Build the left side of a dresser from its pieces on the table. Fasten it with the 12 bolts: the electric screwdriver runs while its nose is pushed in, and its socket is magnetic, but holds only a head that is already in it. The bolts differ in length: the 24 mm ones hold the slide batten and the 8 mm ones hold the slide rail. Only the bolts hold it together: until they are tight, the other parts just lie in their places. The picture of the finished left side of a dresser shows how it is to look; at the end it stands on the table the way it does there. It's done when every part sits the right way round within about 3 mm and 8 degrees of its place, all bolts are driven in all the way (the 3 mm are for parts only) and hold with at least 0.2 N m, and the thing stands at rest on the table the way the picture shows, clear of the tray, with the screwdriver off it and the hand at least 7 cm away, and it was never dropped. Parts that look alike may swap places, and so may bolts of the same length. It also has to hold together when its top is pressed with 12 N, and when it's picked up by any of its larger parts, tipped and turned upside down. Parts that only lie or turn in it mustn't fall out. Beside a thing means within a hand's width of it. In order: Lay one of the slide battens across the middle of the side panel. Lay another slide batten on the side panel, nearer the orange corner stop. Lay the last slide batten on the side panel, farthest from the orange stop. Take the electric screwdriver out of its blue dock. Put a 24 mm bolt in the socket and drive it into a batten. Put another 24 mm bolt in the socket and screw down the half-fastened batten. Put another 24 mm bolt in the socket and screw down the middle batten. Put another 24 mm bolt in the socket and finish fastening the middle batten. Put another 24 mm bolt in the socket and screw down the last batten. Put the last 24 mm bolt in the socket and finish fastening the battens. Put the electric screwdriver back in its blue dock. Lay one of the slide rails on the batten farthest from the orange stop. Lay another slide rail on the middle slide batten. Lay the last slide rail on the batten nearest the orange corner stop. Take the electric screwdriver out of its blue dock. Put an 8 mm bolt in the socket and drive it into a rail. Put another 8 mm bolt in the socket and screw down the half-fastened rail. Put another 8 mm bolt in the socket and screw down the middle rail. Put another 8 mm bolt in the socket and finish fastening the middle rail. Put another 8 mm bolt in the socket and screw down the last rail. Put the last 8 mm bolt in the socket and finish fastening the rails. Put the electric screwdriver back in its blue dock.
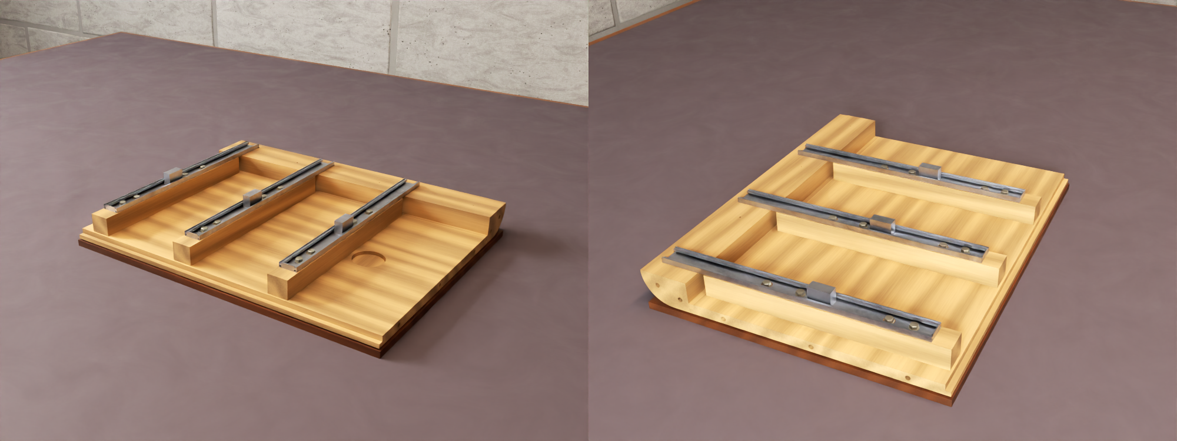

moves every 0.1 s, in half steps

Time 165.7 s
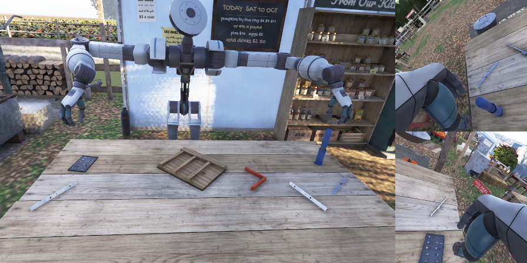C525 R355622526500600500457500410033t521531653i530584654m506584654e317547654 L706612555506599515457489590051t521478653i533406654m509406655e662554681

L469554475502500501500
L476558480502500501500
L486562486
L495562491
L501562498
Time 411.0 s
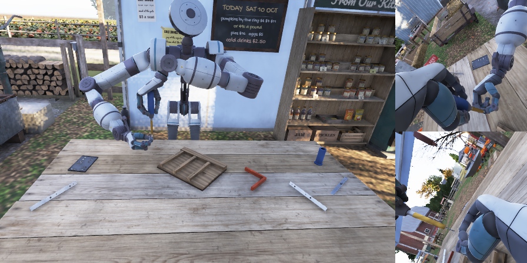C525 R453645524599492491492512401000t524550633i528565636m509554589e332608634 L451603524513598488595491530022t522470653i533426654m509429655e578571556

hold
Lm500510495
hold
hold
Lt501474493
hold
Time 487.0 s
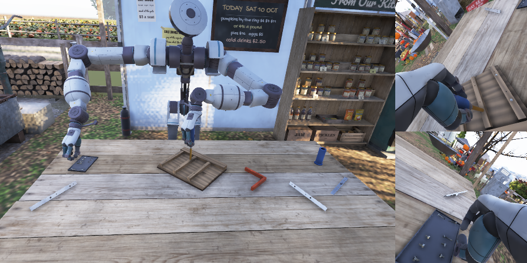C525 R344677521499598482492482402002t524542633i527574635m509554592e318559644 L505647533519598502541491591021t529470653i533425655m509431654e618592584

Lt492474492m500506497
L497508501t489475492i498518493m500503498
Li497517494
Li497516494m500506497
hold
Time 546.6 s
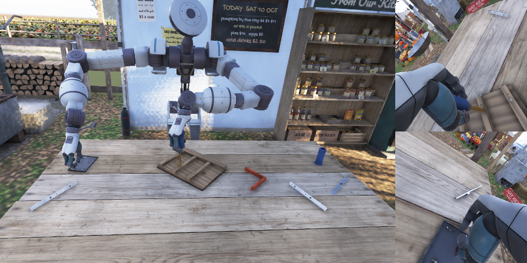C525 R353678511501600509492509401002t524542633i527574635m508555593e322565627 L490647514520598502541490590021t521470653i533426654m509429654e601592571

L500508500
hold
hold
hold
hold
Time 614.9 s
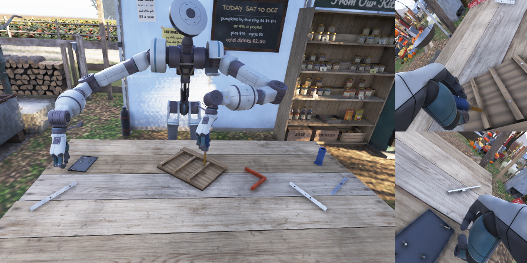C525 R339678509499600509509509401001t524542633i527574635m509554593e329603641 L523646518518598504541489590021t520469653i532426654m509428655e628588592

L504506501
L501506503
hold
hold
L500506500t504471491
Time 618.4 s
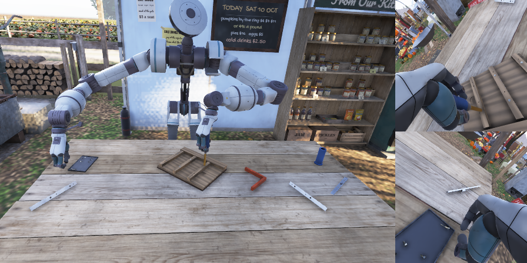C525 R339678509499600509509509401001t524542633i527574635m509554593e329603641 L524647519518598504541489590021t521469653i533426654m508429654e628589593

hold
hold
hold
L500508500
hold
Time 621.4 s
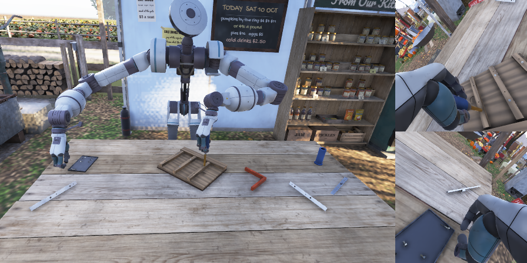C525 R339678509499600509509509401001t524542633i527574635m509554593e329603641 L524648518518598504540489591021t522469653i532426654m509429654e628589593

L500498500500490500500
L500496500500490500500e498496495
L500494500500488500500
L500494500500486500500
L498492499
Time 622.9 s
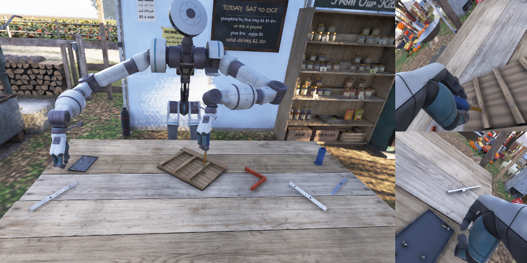C525 R339678509499600509509509401001t524542633i527574635m509554593e328603641 L524644518517598505533489594021t520469653i532426654m509428654e627589591

hold
hold
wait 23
Lt500472492
hold
hold
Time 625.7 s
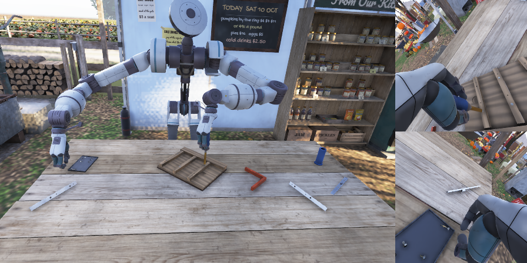C525 R339678509499600509509509401001t524542633i527574635m509554593e329603641 L524644518517598505533489594021t520469653i532426654m509428654e627588591

hold
hold
hold
hold
hold
hold
hold
hold
Lt501471491
hold
hold
hold
hold
hold
hold
Lt502471491
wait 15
Lt502471492
hold
hold
hold
hold
hold
hold
hold
Lm500511495
hold
Li498515494
hold
Lt502471491
hold
hold
Lt503471491
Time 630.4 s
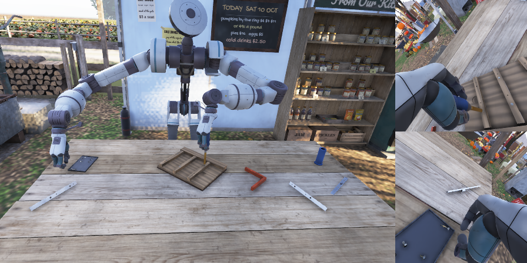C525 R339678509499600509509509401001t524542633i527574635m509554593e329603641 L524644518517598505533489594021t520469653i533426654m510428655e627588591

hold
hold
hold
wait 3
R506502500
R522508500
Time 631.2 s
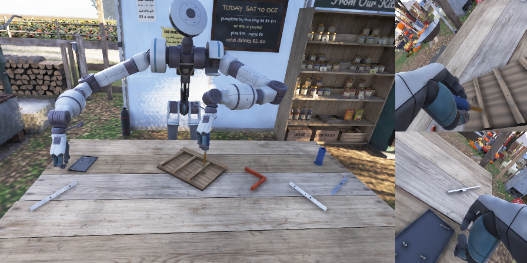C525 R340678509499600509509509401001t524542633i527574635m509554593e329603641 L524644518518598505533489594021t521469653i533426654m510428655e627588591

R532516502500498500500
R532524502
R523524503500498500500
R512520503
R502512505
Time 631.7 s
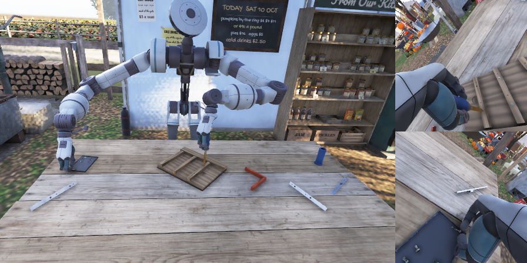C525 R346684509499600509510509401001t524542633i527574635m509554593e330607641 L524644518518598505533489594021t521469653i533426654m510428655e627588591

R496506509
R495500513
R494502515
R496502516i500501501
R497500514
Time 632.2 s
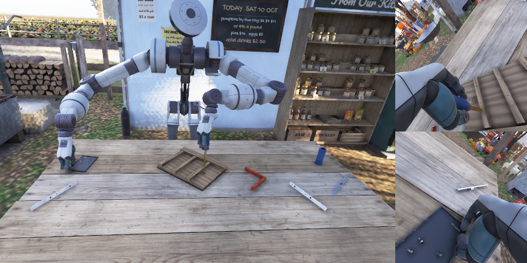C525 R344684512499600509510509401001t524542633i527574635m509554593e329605644 L524644518517598505533489594021t521469653i533426654m510428655e627588591

R499498513
R501498513
R501500513
R501500513
R501494507
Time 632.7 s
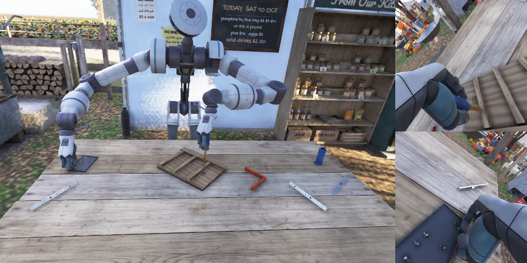C525 R345684516499600509510509401002t524542633i527575636m509554593e328603646 L524644518517598505533489594021t521469653i533426654m510428655e627588591

R501486503
R498478499i500499499
R494472500t500502500i500497499m500500499
R485474500t501504499i501495498m500500496
R471484497t501505498i501495498m500499496 Li498515494
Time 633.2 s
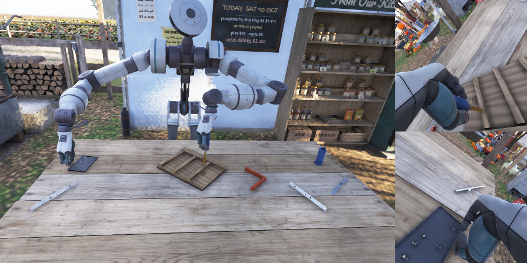C525 R343678516499600509510509401000t524545632i527571634m509554591e326599647 L524644518517598505533489594021t521469653i533426654m510428655e627588591

R465496497t501505498i501496498m500500496
R471500497i500497499m500500496
R484500498t499498502i499503502m500501504
Rm500500505
R499500502m500499504
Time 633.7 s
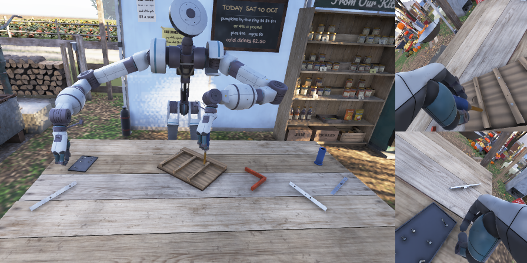C525 R338678515499600509510509401000t524546632i527571635m509554591e326598646 L524644518518598505533489594021t521469653i533426654m510428655e627588591

Rm500500502
hold
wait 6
Lt503471491
hold
hold
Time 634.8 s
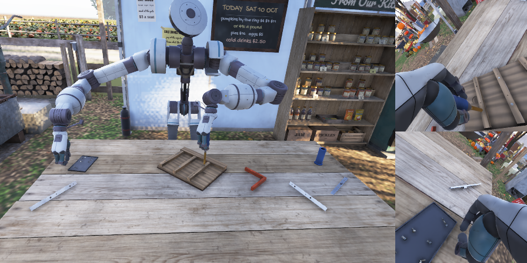C525 R338678515499600509510509401000t524545633i527572635m509554593e325598646 L524644518517598505533489594021t521469653i533426654m510428655e627588591

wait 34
R500500500497500501500
R503500499492498503500
R506500502486498507500e494488521
R507498503478496511500
R510498502471494512500
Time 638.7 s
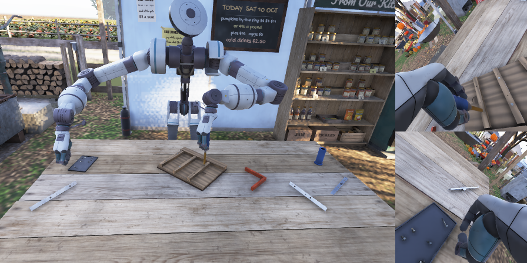C525 R338678515496600503511503401000t524545633i527572635m509554593e324596650 L524644518517598505533489594021t521469653i533426654m510428655e627588591

R512500503469494513500
R512500503466492515500
R513500501466488515500
R513502501466484515500 Lt503471491
R511502500467482513500
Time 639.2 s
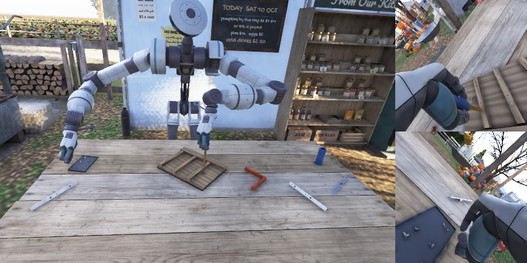C525 R341677514485595474520477405000t524545633i527572635m509554593e327604663 L524644518517598505533489594021t521469653i533426654m510428655e627588591

R511502500468480511500
R509502499470476512500
R507504499472474510500
R507504499475472509500
R505504498477470510500
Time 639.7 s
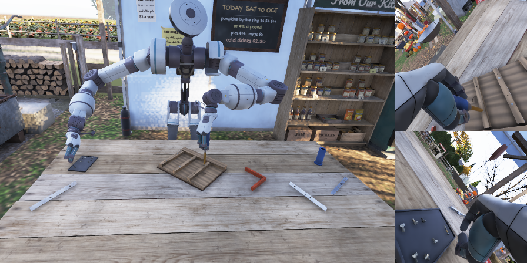C525 R343677512485582445543455422000t524545633i527572635m509554593e326600666 L524644518517598505533489594021t521469653i533426654m510428655e627588591

R505502498478466511500
R505500498484466509500
R503500499486464507500
R503500499490464509500
R501500498492462510500
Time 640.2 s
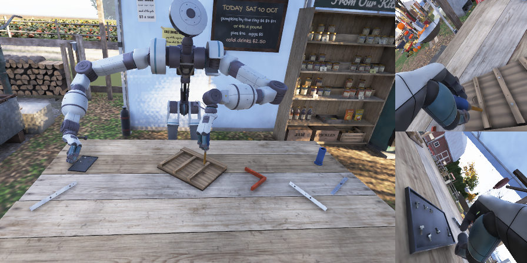C525 R345677511498571430568449447000t524545633i527572635m509554593e321584652 L524644518518598505533489594021t521469653i533426654m510428655e627588591

R503498497494462509500
R503500497494462509500
R505500493496462509500
R505500493501462509500
R504498491503462510500
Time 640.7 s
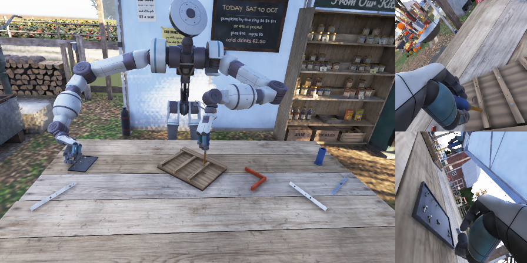C525 R347677510516568429585454475000t524545633i527572635m509554593e322585643 L524644518518598505533489594021t521469653i533426654m510428655e627588591

R506498491506464511500
R506500491510464513500
R504496489511466515500
R504498489511466515500
R504496489512466513500
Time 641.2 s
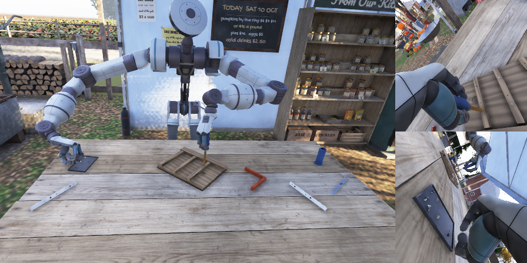C525 R349677509528574439593464499000t524545633i527572635m509554593e325590633 L524644518518598505533489594021t521469653i533426654m510428655e627588591

R504496489514466514500 Lm498512495
R507496488515466517500
R510494487517468517500
R510494487519470518500
R510494485522472520500
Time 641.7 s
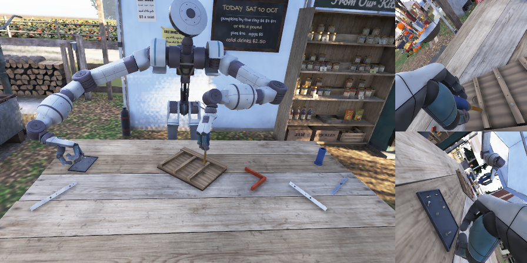C525 R350676508533586460594476526000t524545633i527572635m509554593e331593618 L524644518518598505533489594021t521469653i533426654m508429655e627588591

R512496485523474522500
R515496484523478524500
R514496486523478524500
R514496486525478525500
R514498486525480525500
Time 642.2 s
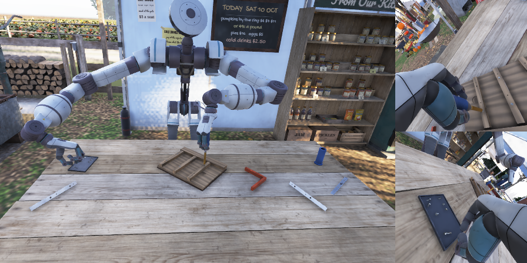C525 R352676507521597484590488542000t524545633i527572635m509554593e339593603 L524644518518598505533489594021t521469653i533426654m508429655e627588591

R514498486523480524500
R513498488523480522500
R511498487520482521500
R511504487517486517500
R507512492510490513500 Lt502471491
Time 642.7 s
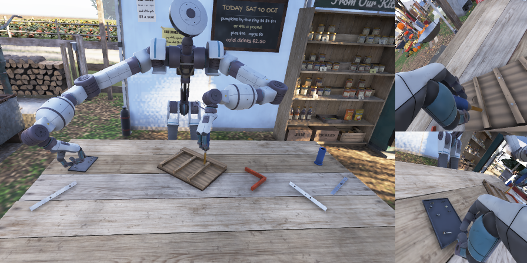C525 R354676506504600504584495554000t524545633i527572635m509554593e349593588 L524644518518598505533489594021t521469653i533426654m508429655e627588591

R507520494
R503518499501500503500
hold
R501502498500500500500
hold
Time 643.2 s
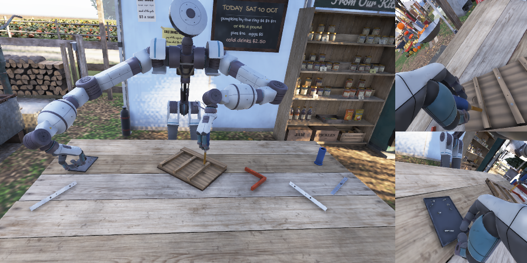C525 R354679505501600507583496556000t524545633i527572635m509554593e351594586 L524644518518598505533489594021t521469653i533426654m508429655e627588591

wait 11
Lt502471491
hold
hold
hold
hold
hold
Lt501471491
hold
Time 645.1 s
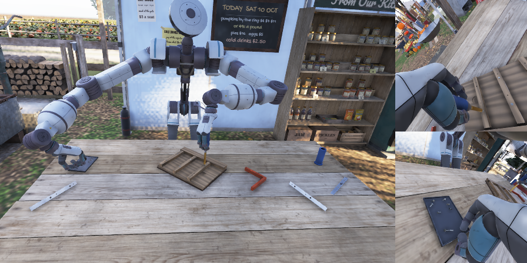C525 R355679505501600507583496556000t524545633i527572635m509554593e352594585 L524644518517598505533489594021t521469653i533426654m508429655e627588591

hold
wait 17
R499500504500498500500
R496504509499492502500
R494508515496488505500
R490512520496486505500
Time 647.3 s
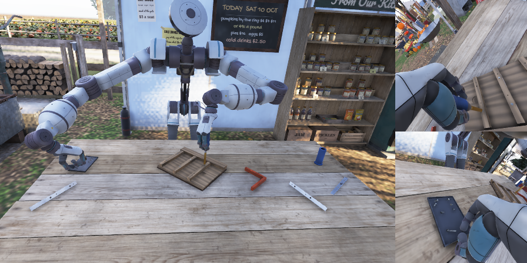C525 R354681507499600505579498561000t524545633i527572635m509554593e350594587 L524644518517598505533489594021t520469653i533426654m508429655e627588591

R489512522496484505500
R487514521496484505500
R491512516496486505500
R495512513499490504500
R499510508499494502500
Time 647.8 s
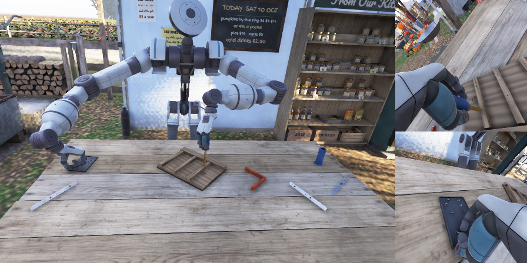C525 R351684511495600502572503569000t524545633i527572635m509554593e347594591 L524644518517598505533489594021t520469653i533426654m508429655e627588591

R498512506
R499510502
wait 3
Ri500500501
hold
Rt500502500i500499501
Rt500505500i500496500
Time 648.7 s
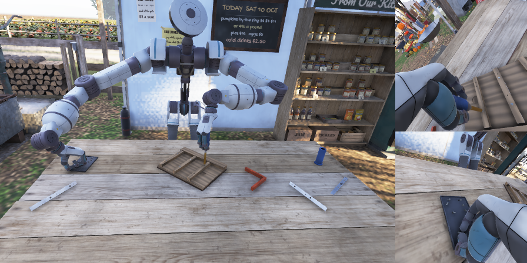C525 R351685511494600502571503570000t524545633i527571635m509554593e347594591 L524644518517598505533489594021t520469653i533426654m508429655e627588591

Ri500495500
Rt500504500i500495500
Rt500500499i500499500
Rt501502499i501498499m500500497
Rt501503499m500499496
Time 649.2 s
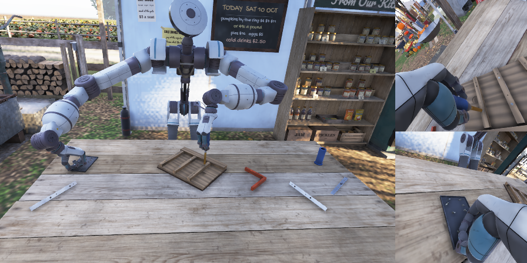C525 R351685511494600502571503570000t524549633i528567635m509554593e347594591 L524644518517598505533489594021t520469653i533426654m508429655e627588591

Ri500498499
Rt500502499m500500496
R500500500m500500496
Rm500500496
R501498498m500500496
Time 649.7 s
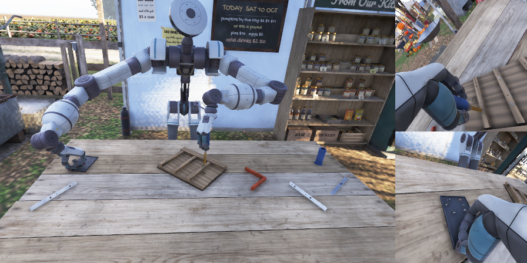C525 R351685511494600502571503570000t524550633i528567635m509554587e347594591 L524644518517598505533489594021t520469653i533426654m508429655e627588591

R501496498
R500494500m500501497
Rm500501498
R497498501
hold
